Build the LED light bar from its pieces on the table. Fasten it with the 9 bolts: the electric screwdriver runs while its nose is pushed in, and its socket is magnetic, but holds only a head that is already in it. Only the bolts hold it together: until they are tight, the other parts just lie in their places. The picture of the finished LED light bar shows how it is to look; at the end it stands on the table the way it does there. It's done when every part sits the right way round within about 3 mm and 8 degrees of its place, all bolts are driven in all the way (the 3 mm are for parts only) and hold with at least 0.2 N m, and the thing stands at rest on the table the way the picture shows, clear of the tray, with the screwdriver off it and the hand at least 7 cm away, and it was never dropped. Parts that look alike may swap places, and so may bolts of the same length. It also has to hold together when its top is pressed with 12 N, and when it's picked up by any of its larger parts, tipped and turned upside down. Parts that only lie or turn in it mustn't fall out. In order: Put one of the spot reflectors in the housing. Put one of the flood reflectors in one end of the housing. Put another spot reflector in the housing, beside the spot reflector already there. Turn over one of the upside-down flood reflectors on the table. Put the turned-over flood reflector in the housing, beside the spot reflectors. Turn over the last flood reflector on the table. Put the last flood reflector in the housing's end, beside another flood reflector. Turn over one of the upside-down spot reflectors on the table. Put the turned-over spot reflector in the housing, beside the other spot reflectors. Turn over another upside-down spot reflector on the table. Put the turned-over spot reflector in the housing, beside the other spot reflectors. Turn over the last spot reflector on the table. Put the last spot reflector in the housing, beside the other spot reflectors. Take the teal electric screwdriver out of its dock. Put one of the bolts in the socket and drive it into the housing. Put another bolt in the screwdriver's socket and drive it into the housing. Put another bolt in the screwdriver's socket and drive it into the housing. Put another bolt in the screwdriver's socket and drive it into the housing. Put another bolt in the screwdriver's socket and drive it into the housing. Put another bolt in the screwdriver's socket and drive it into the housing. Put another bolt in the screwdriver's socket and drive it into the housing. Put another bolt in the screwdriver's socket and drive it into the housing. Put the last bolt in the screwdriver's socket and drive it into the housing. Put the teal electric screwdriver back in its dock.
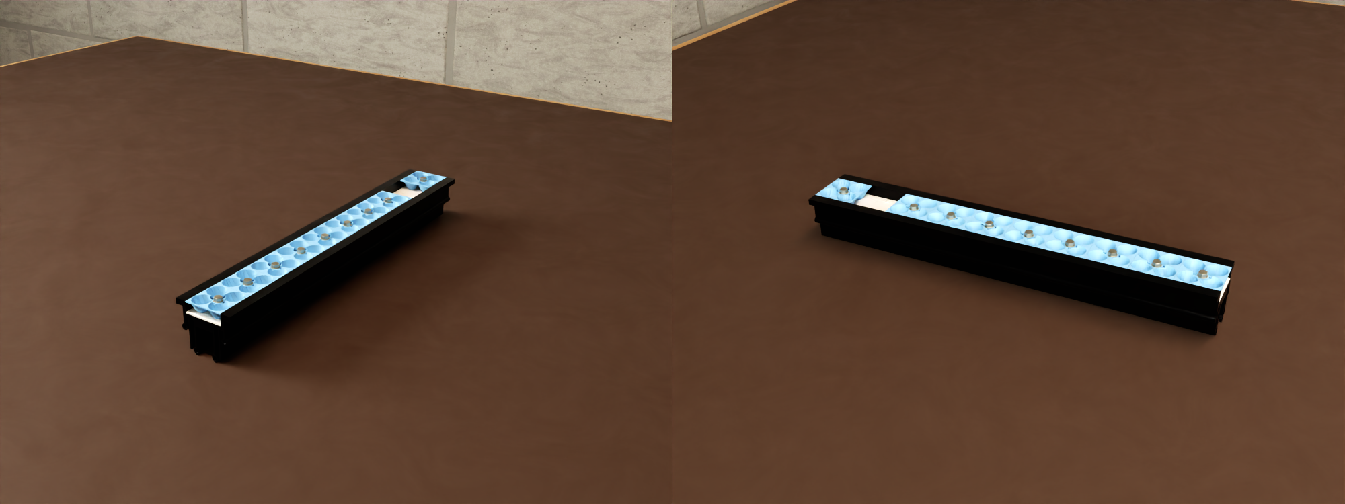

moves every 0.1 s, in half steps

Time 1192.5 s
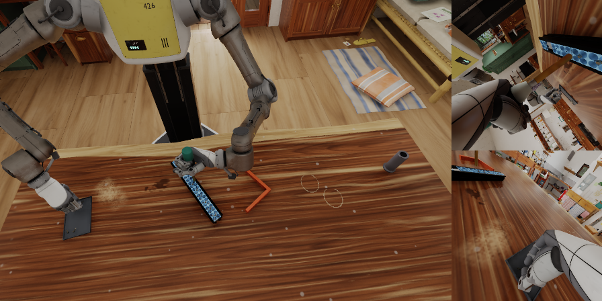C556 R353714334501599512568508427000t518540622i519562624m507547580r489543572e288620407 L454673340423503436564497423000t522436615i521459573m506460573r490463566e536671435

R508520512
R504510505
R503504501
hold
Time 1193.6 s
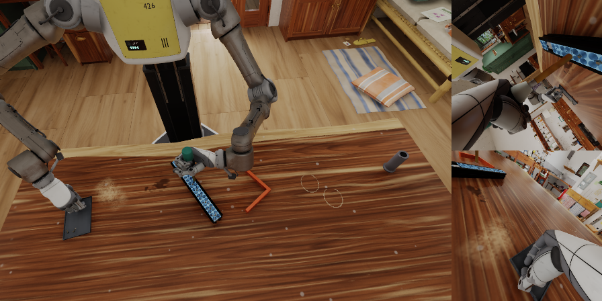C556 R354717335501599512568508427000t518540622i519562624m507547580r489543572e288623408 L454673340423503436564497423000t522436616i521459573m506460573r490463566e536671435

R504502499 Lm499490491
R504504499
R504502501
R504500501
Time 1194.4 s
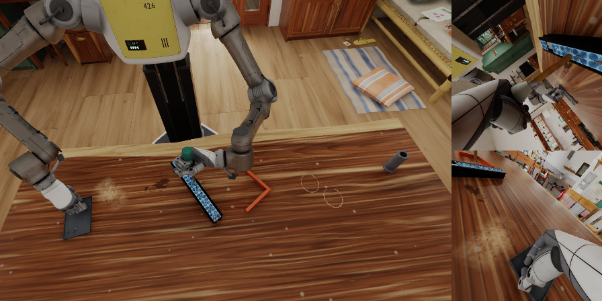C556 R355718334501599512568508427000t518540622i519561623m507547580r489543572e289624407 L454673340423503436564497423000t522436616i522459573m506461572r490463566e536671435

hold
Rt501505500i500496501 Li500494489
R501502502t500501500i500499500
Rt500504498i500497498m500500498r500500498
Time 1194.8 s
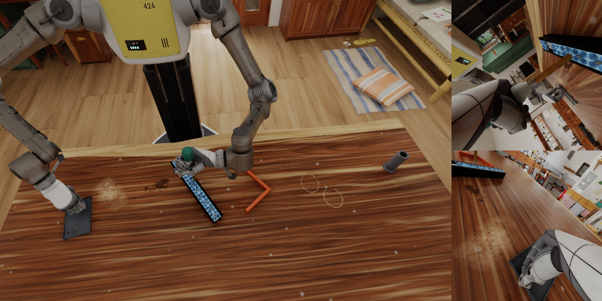C556 R355718334501599511568508427000t519544623i519557624m507547580r489543572e289624407 L454672340423503436564497423000t522436616i522459573m506461572r490463566e536671435

Rm500500497r500500497
R501500502m500500496r500500497 Lr500492493
Ri500498500m500500497r500500497 Lm500490492
R501500502m500500497r500500497
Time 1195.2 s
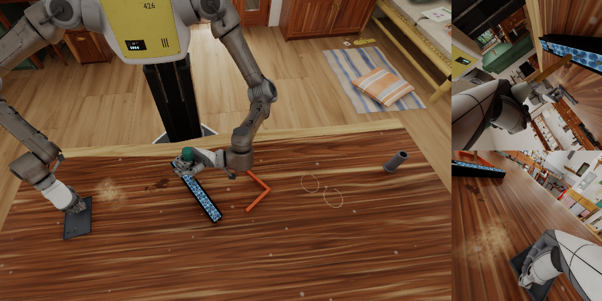C556 R355718334501599512568508427000t519545622i520557622m507547576r489543568e289624407 L454673340423503436564497423000t522436616i521459573m506461572r490463566e536671435

Rm500500497r500500497
Rm500500497r500501497
Rm500501498
Lr499492493
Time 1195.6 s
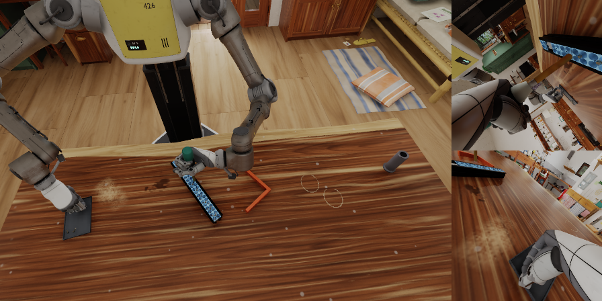C556 R355718334501599511568508427000t519544622i520556623m507547572r489544564e289624407 L454672340423503436564497423000t522436616i522459573m506460573r490463566e536671435

Rr500501499
Re502526512
Le505496496
hold
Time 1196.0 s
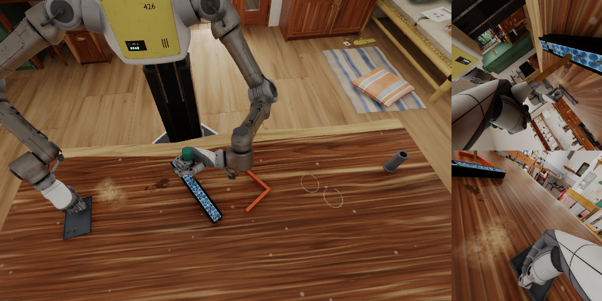C556 R355718334501599512568508427000t519544622i520556623m507548572r489545564e289627409 L454672340423503436564496423000t522436616i521459573m506460573r490463566e536671434

R501498502t500504499
R501492504
R501486504
R503482501
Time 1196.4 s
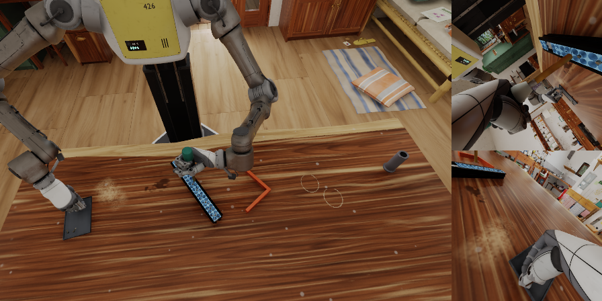C556 R355716334501599512568508427000t519545622i520557623m507548572r489545564e289626409 L454673340423503436564497423000t522436616i521459573m506460573r490463566e536670434

R503486501
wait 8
Lr499492494
hold
hold
hold
hold
hold
Lm501490491
hold
Lr499492493
hold
hold
Lm500490492r500492493
Li501494488
hold
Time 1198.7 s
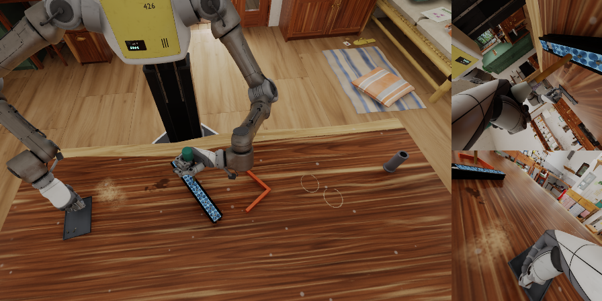C556 R355715334501599512568508427000t519545622i520557623m507548572r489545564e288626409 L454673340423503436564497423000t522436616i521459573m506460573r490463566e536670434

hold
Lm499490491
hold
hold
hold
Lr499492493
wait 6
R504496505497498503500 Li500494489
R511494507493496504500
R518494509492494507500
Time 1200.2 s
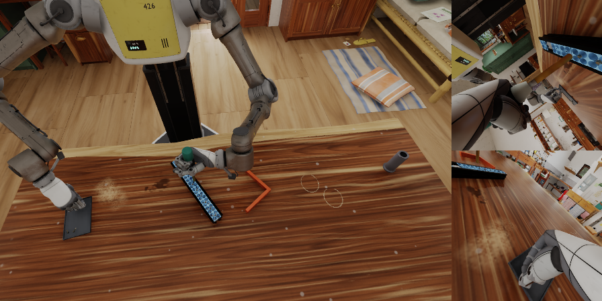C556 R356715334499600509569507428000t519545622i520557623m507548572r489545564e288626409 L454673340423503436564497423000t522436616i522459573m506460573r490463566e536670434

R521492512488492510500 Lm500490492
R523490514487490511500
R526488515485490511500
R527490512485490513500
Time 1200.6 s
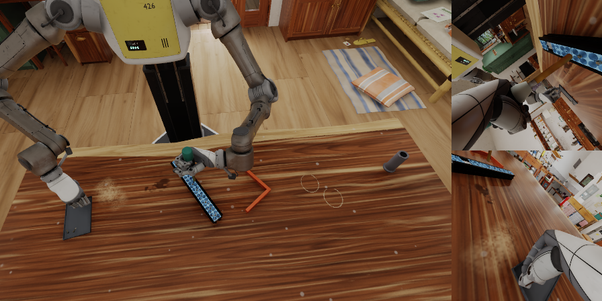C556 R360713336492600500573506432000t519545622i520557623m507548572r489545564e289630412 L454673340423503436564497423000t522436616i522459573m506460573r490463566e536670434

R525490513485490513500
R526492515487490511500
R524492516487490511500
R524492516486490509500
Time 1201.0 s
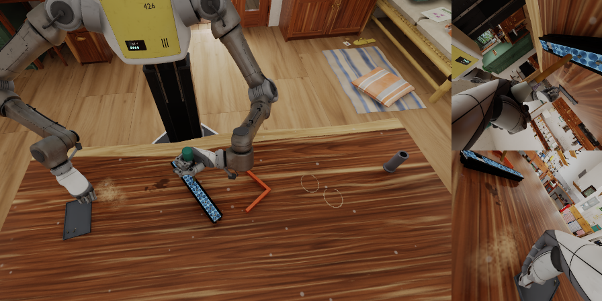C556 R365712338484598489577506436000t519545622i520557623m507548572r489545564e290634413 L454673340423503436564497423000t522436616i522459573m506460573r490463566e536670434

R524492516484490509500
R526492515485490511500 Lr499493492
R523492514485490511500
R523492514484490509500
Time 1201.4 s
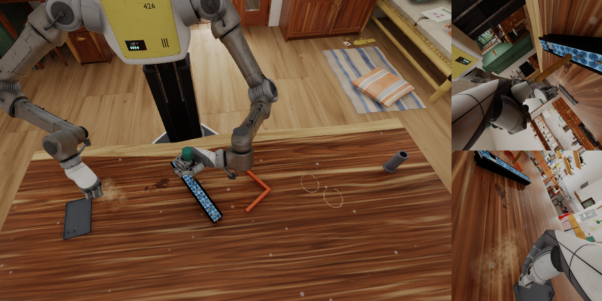C556 R369710340478595477581505442000t519545622i520557623m507548572r489545564e292639415 L454672340423503436564497423000t522436616i522459573m506460573r490463566e536670434

R521492514484490509500
R521490514484490509500
R524492516484490509500 Lr499492493
R523492514484490509500
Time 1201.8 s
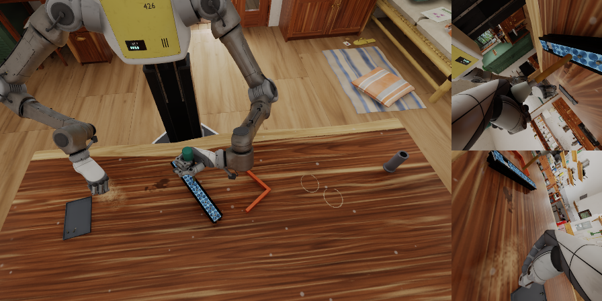C556 R374708342474590464585504447000t519545622i520557623m507548572r489545564e293644417 L454672340423503436564497423000t522436616i522459573m506460573r490463566e536670434

R521492514483490507500
R521492514483490507500
R521492514483490507500
R521492514483490507500
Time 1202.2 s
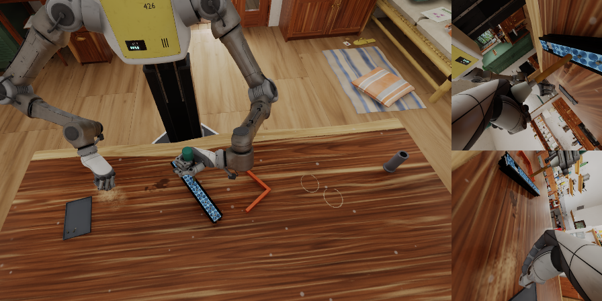C556 R378706344472583452588503453000t519545622i520557623m507548572r489545564e295648420 L454673340423503436564497423000t522436616i522459573m506460573r490463566e536670434

R521494514483492507500
R521494514482492508500
R521494514482490508500 Lr500492493
R521494514483490505500 Lm501490491
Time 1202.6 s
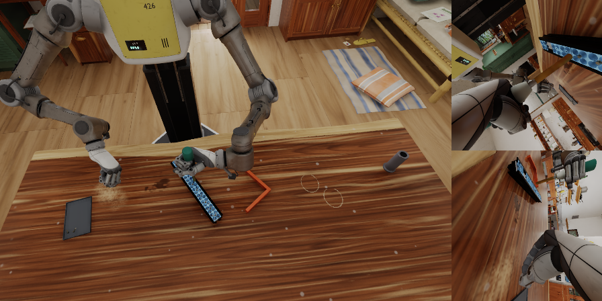C556 R382705346471575440591502459000t519545622i520557623m507548572r489545564e298653423 L454673340423503436564497423000t522436616i522459573m506460573r490463566e536670434

R521494514483490505500
R522492516481490506500e511516507
R523492514481490506500 L499492503
R523492512483492505500 L497478503
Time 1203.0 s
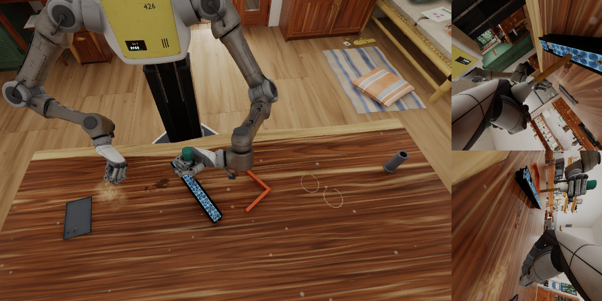C556 R387703348473565429594501465000t519545622i520557623m507548572r489545564e300656425 L454672340423503436564497423000t522436616i522459573m507460572r490463566e536671434

R521494514483492505500 L485462505m500490491
R521494514482490504500 L468446506499502498500r499492493
R521494514482490504500 L446438509499504498500
R521494514482490504500 L423442508501504497500m499490492e483490461
